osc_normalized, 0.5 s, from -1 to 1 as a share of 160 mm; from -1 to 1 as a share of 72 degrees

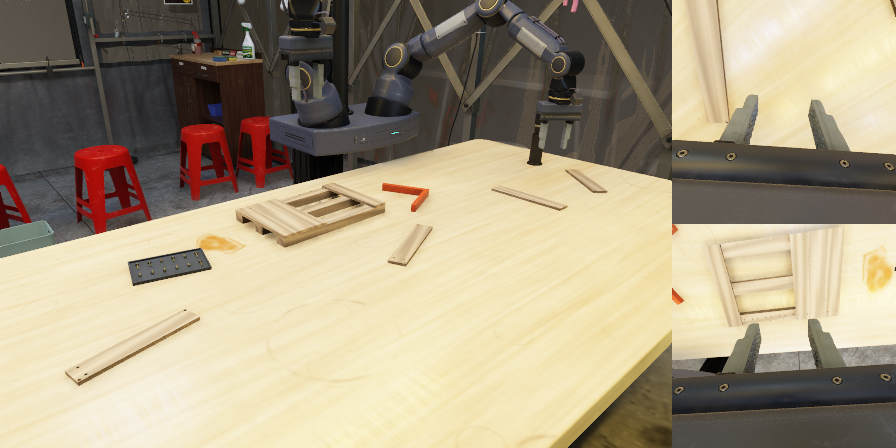R 402 -450 302, -1 0 -100, 0 -100 0, 48. L 608 276 110, -1 0 -100, -66 -75 0, 52. Base. Camera 1323 -1112 477, -71 58 -40, 63 78 0

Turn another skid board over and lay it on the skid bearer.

[0.002, 0.006, 0.002, 0.000, 0.000, 0.000, 0.13, 0.001, 0.003, -0.002, 0.000, 0.000, 0.000, 0.06, 0.221, 0.571, -0.001]
